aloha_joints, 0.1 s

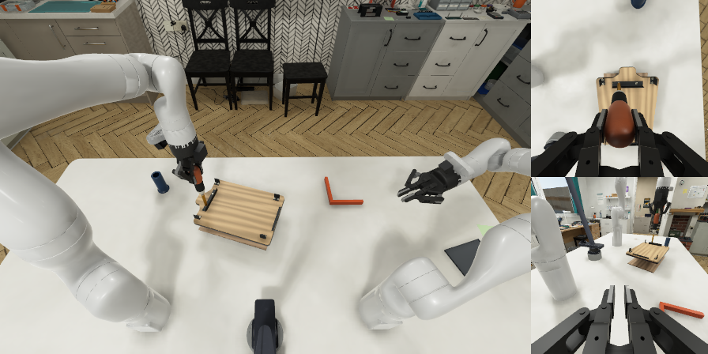R joints -70 67 -46 82 -8 103 132, 345 -446 968, -31 92 -23, 95 32 0, 13. L joints 32 7 14 106 -3 66 -88, 385 206 1030, 0 -2 -100, 95 -33 1, 34. Camera -84 -1 1581, 63 -1 -77, -1 -100 0
[0.562, 0.130, 0.244, 1.853, -0.049, 1.153, -1.537, 0.40, -1.223, 1.162, -0.807, 1.438, -0.140, 1.804, 2.307, 0.15]

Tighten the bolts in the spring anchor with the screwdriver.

[0.561, 0.129, 0.246, 1.851, -0.050, 1.155, -1.539, 0.00, -1.223, 1.162, -0.807, 1.438, -0.140, 1.804, 2.307, 0.15]
